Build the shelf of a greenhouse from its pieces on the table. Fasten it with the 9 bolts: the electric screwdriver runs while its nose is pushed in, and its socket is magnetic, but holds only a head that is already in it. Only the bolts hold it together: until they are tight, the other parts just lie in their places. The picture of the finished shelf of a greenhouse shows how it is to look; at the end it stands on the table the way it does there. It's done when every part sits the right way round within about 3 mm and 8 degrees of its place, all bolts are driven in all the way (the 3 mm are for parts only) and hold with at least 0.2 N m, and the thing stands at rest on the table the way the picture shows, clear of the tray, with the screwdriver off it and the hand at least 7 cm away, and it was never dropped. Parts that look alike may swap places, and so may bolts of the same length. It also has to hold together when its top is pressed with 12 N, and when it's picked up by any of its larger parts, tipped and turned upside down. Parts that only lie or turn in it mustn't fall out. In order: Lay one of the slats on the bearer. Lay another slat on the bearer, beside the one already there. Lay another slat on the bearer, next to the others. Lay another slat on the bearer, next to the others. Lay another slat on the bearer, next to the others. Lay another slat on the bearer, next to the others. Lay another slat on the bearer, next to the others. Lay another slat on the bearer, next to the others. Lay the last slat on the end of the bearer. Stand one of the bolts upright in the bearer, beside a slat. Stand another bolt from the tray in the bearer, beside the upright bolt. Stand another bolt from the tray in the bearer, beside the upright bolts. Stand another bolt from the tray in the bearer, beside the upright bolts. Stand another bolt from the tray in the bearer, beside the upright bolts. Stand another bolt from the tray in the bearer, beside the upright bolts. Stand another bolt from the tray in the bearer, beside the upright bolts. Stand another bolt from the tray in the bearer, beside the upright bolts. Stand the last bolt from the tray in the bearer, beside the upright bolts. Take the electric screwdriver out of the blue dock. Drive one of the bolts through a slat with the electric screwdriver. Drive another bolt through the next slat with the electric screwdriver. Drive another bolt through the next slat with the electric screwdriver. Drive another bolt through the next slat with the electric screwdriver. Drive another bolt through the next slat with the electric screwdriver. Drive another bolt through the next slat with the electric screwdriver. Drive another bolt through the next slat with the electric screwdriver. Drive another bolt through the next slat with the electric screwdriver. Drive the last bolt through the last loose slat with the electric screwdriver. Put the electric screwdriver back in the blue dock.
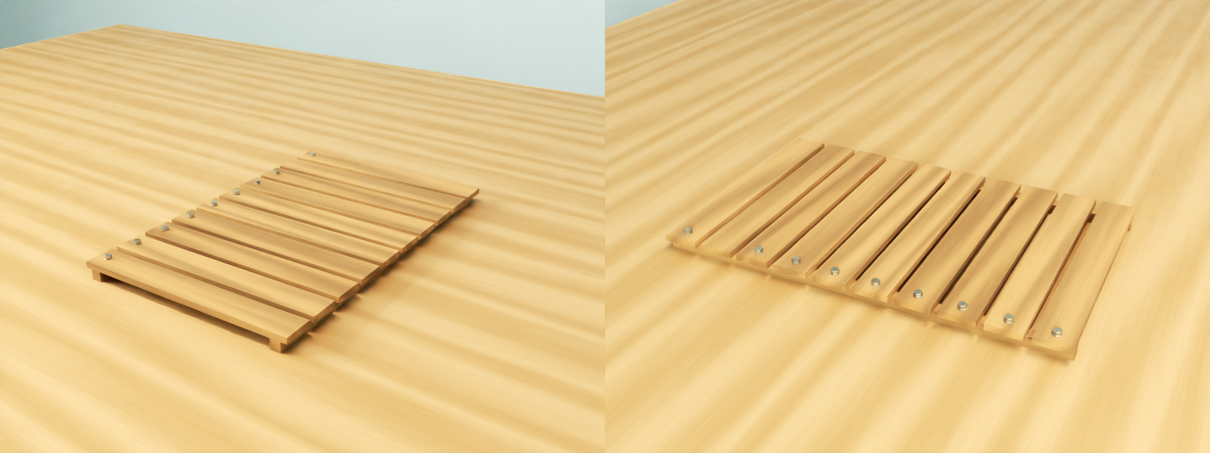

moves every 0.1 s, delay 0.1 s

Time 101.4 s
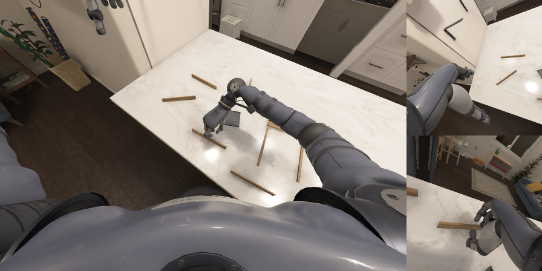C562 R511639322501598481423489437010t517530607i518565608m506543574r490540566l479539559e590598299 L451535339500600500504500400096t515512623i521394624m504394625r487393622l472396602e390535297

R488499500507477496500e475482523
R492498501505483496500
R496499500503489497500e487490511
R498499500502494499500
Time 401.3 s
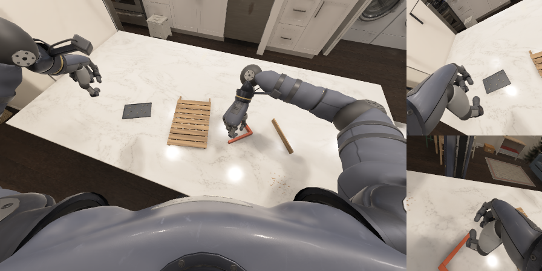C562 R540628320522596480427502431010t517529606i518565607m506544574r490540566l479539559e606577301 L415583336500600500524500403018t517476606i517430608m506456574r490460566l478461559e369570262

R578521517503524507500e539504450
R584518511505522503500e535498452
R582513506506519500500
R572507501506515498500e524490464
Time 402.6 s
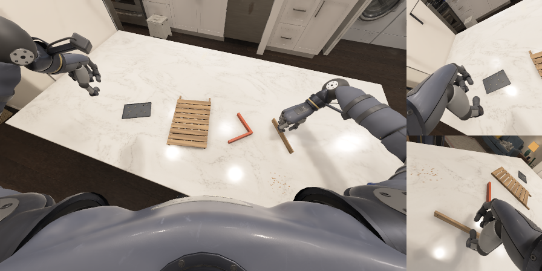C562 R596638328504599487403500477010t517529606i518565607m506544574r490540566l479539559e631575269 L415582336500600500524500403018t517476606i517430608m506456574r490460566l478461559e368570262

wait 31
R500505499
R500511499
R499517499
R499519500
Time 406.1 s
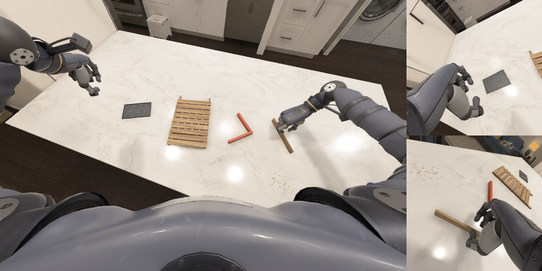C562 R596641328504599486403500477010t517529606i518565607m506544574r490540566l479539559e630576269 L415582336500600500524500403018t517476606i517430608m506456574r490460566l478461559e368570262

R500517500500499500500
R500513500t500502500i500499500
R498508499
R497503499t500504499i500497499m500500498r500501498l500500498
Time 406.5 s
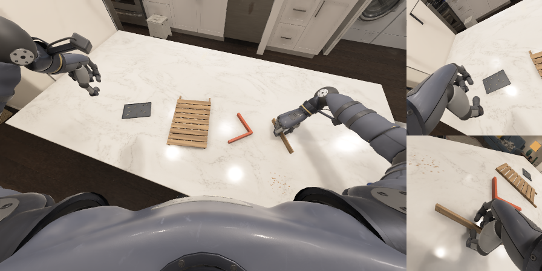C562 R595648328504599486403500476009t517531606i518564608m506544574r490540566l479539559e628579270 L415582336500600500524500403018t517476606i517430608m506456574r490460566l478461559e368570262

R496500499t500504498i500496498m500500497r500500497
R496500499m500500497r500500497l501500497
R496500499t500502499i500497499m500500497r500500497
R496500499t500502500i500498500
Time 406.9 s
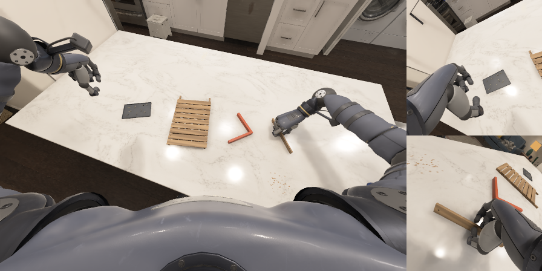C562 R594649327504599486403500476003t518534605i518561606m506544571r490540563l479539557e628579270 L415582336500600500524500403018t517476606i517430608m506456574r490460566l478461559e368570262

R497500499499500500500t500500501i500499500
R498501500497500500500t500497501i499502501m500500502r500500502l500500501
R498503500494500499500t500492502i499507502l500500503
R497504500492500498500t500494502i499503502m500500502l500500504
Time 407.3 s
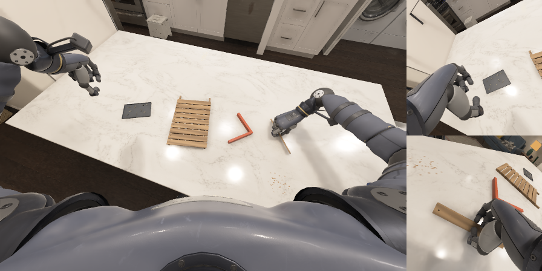C562 R593649327504599483403500476004t517534605i518561607m506543570r490540563l479539556e628580271 L415582336500600500524500403018t517476606i517430608m506456574r490460566l478461559e368570262

R498504501490500498500t500491501i499509500m500500502r500500502l500500502
R498504501489500497500t500496501i500502500m500500502r500500502l500500501
R499505501490500497500t499494500i499507500m500500502r500500502
R500506501492500498500t499496499
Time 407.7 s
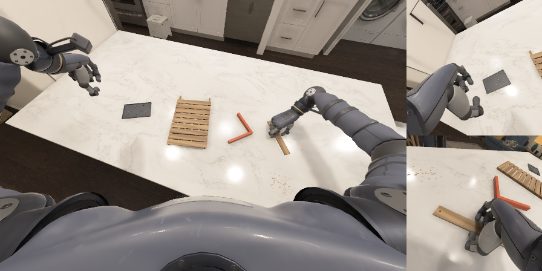C562 R592651327508594468403500476017t517524607i517569608m506543573r490540566l479539559e622584278 L415582336500600500524500403018t517476606i517430608m506456574r490460566l478461559e368570262

R500504501495500499500m500500501
R500503500
hold
hold
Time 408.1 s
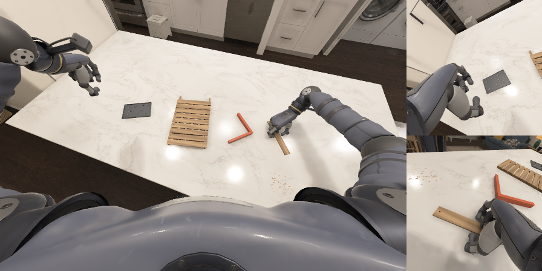C562 R592652327509593463403500476021t517522606i517571607m506543574r490540566l479539559e621585281 L415582336500600500524500403018t517476606i517430608m506456574r490460566l478461559e369570262

Rt499498501i500502501
Ri500503501
Ri500501501
Rt500503501i500496501
Rt500504501i500495501
Rt500511500i501490500
Rt499502499i500499499
Rt499504499i500497498m500500497r500500497l500500498
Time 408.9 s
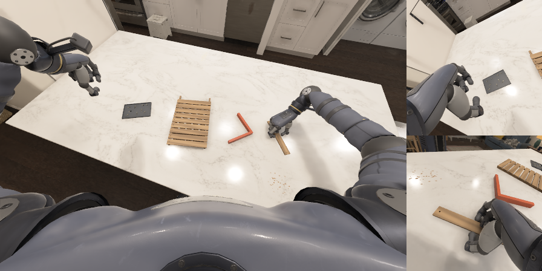C562 R592651327509593464403500476015t518525606i517566608m506543574r490540566l479539559e621585281 L415582336500600500524500403018t517476606i517430608m506456574r490460566l478461559e369570262

hold
Rt500503500m500500497r500500497l500500497
Rt500504499i501496499m500500497r500500497
Rt500505499m500500497l501500498
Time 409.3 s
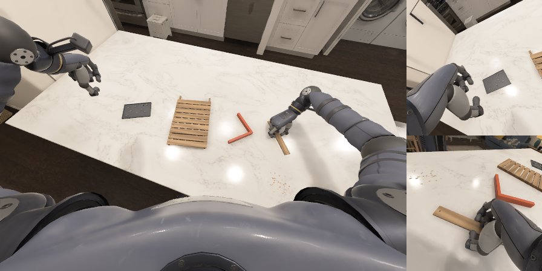C562 R592652327509593464403500477012t518528605i518565606m506544571r490540563l479539557e620585281 L415582336500600500524500403018t517476606i517430608m506456574r490460566l478461559e368570262

Ri501495499m500500497r500500497l501501498
Rm500500497l500501498
Rm500500497r500501497l500500498
Rm500500497l500500498
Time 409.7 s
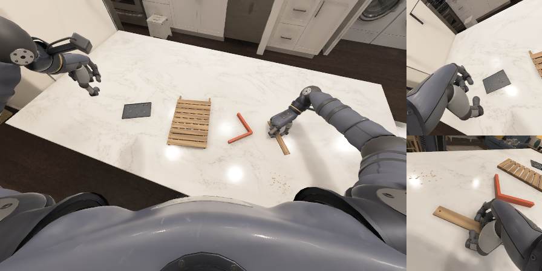C562 R592652327509593464403500477012t518528606i518565607m506544567r490541560l479540554e620585281 L415582336500600500524500403018t517476606i517430608m506456574r490460566l478461559e368570262

R499501499m500500497r500501497l500500498
R499500499m500501498l500501498
R499495499r500501498
R500487500m500501499l500501499
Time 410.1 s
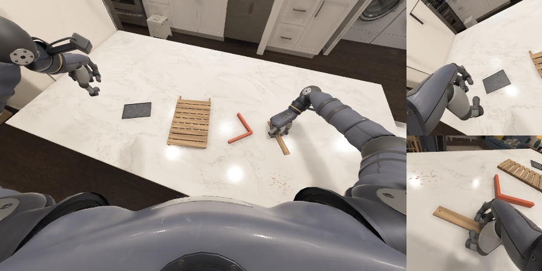C562 R592651327509593463403500476012t518528606i518565607m506544564r490542557l479540552e620585281 L415582336500600500524500403018t517476606i517430608m506456574r490460566l478461559e368570262

R500477501r500502499
R500469500l500501500
R501469499
R501477499
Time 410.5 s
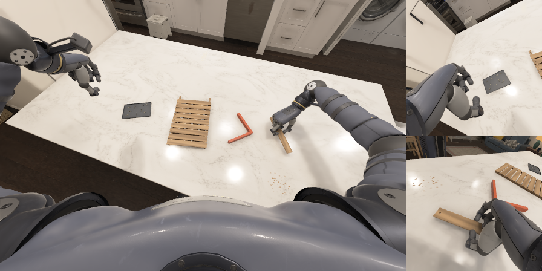C562 R592643327509593464403500476012t518528606i518565607m506545563r490543556l479541551e623582279 L415582336500600500524500403018t517476606i517430608m506456574r490460566l478461559e368570262

R500487500
hold
R500499500
hold
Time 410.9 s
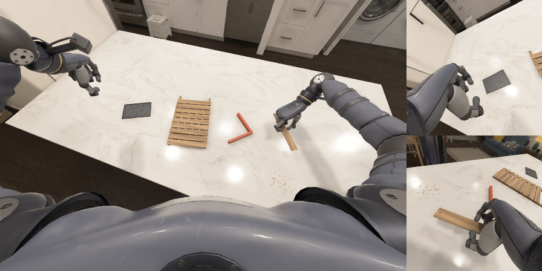C562 R592636327509593464403500476012t518528606i518565607m506545563r490543556l478542551e624579279 L415582336500600500524500403018t517476606i517430608m506456574r490460566l478461559e368570262

hold
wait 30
R498498501500501500500
R494497503500503500500
R487496508500507500500
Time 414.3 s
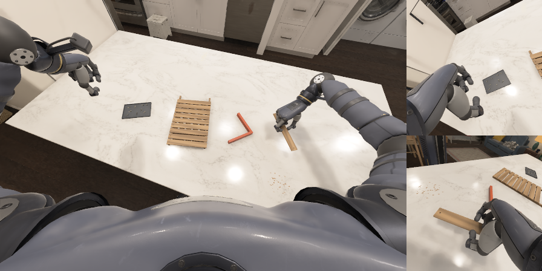C562 R592636327509593463403500477012t518528606i518565607m506545563r490543556l478542551e624579279 L415582336500600500524500403018t517476606i517430608m506456574r490460566l478461559e368570262

R479496513500512499500
R469497519500517499500
R461498523500521499500
R457499525500523499500
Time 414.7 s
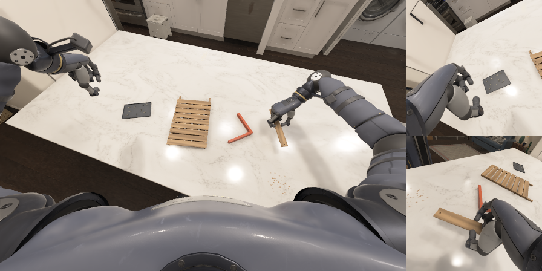C562 R583635332503593462400501493012t518528606i518565607m506545563r490543556l478542551e623581280 L415582336500600500524500403018t517476606i517430608m506456574r490460566l478461559e368570262

R458500525500523499500e492505508
R458500525500523500500
R457500526501524500500
R455500527501525499500
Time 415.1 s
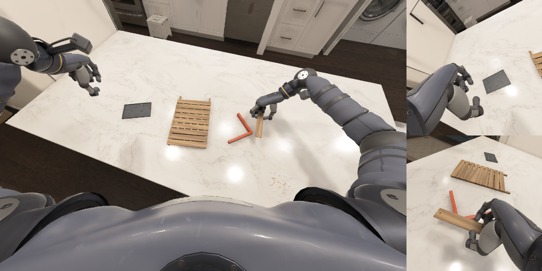C562 R564635343492592462404502526012t518528606i518565607m506545563r490544556l478542551e619584284 L415582336500600500524500403018t517476606i517430608m506456574r490460566l478461559e368570262

R455501527500525499500
R454500526500525499500
R454500525500525499500
R455499525500525499500
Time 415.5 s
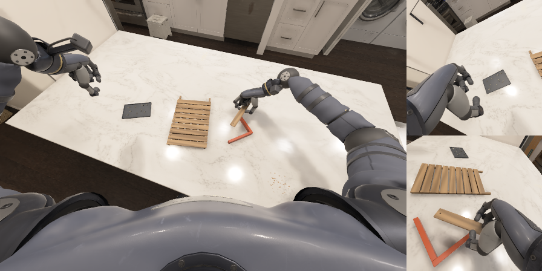C562 R545635354481592467419504559012t518528606i518565607m506545563r490544556l478542551e613587289 L415582336500600500524500403018t517476606i517430608m506456574r490460566l478461559e368570262

R455499526500525499500e480503517
R455500526500525499500
R454501526500525500500
R453501527500525500500
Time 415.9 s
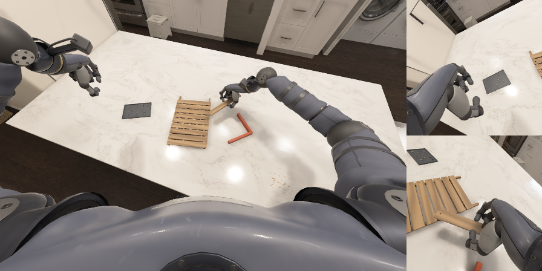C562 R523635366470592476449506586012t518528606i518565607m506545563r490544556l478542551e601590298 L415582336500600500524500403018t517476606i517430608m506456574r490460566l478461559e368570262

R453500527500525499500
R453500526500525499500
R453500525500525499500
R459503522500522499500
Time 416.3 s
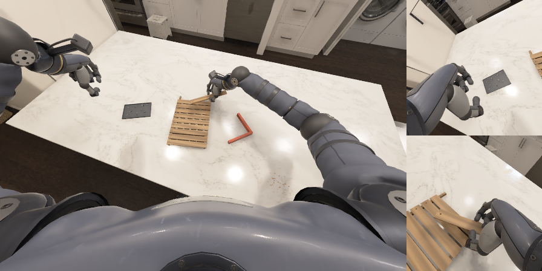C562 R505635377464592485478507597012t518528606i518565607m506545563r490544556l478542551e587592305 L415582336500600500524500403018t517476606i517430608m506456574r490460566l478461559e368570262

R466505519500518499500
R476510514500514499500
R484515509501510499500
R493517505e487503500
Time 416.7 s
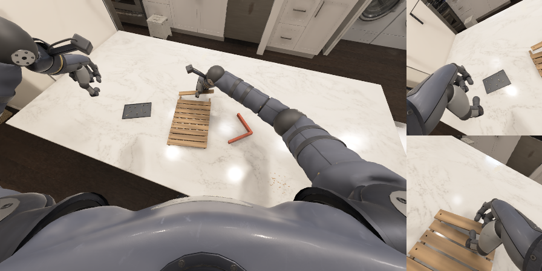C562 R489638385462592495506508599012t518528606i518565607m506545563r490544556l478542551e566595309 L415583336500600500524500403018t517476606i517430608m506456574r490460566l478461559e369570262

R498516502500502500500
R501511501
R500506500
R500502500
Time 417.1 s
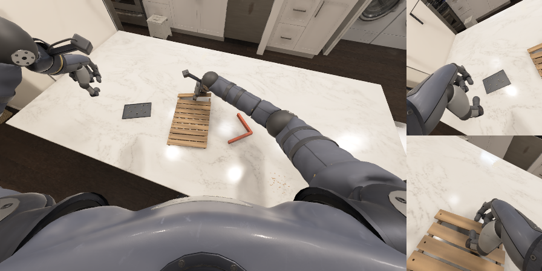C562 R488644386462592496509508599012t518528606i518565607m506545563r490544556l478542551e564596309 L415583336500600500524500403018t517476606i517430608m506456574r490460566l478461559e368570262

hold
hold
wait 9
Rt501504498
hold
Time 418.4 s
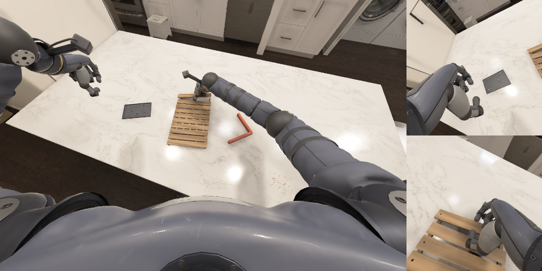C562 R488644386462592496509508599012t518528606i518565607m506545563r490544556l478542551e564596309 L415583336500600500524500403018t517476606i517430608m506456574r490460566l478461559e368570262

hold
hold
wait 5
Rt499504498
hold
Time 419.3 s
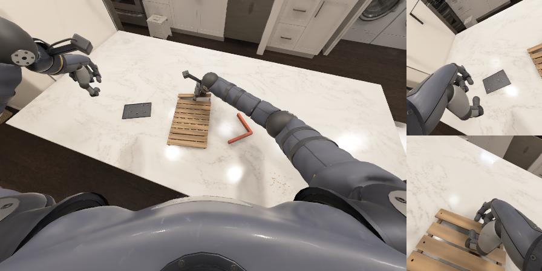C562 R488644386462592496509508599012t519528606i518565607m506545563r490544556l478542551e564596309 L415583336500600500524500403018t517476606i517430608m506456574r490460566l478461559e368570262

hold
hold
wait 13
R501501500
R502504500
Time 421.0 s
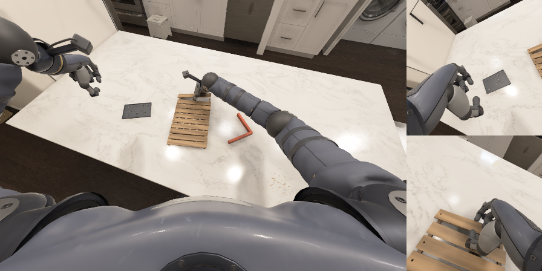C562 R488644386462592496509508599012t518528606i518565608m506545563r490544556l478542551e564596309 L415583336500600500524500403018t517476606i517430608m506456574r490460566l478461559e368570262

R502507499
R501508499
R500507499
R500505499
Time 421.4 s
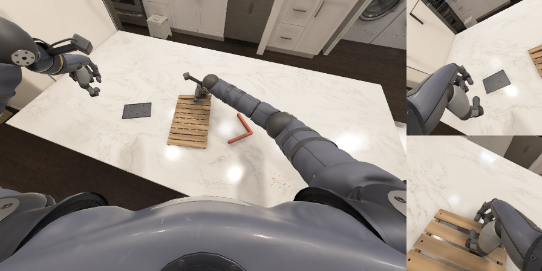C562 R489647386462592496510508599012t518528606i518565608m506545563r490544556l478542551e564597308 L415583336500600500524500403018t517476606i517430608m506456574r490460566l478461559e368570262

R500503500
hold
hold
R500500500
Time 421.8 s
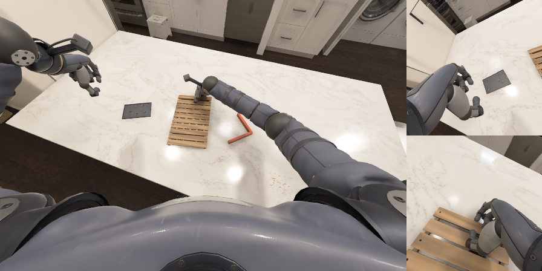C562 R489648386462592496509508599012t518528606i518565608m506545563r490544556l478542551e564597308 L415583336500600500524500403018t517476606i517430608m506456574r490460566l478461559e368570262

Rt500504498
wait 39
R500500501499499500500
R500500501497499500500
R500499502495499501500t500503498i500497499
R499499501t500501500i500499500
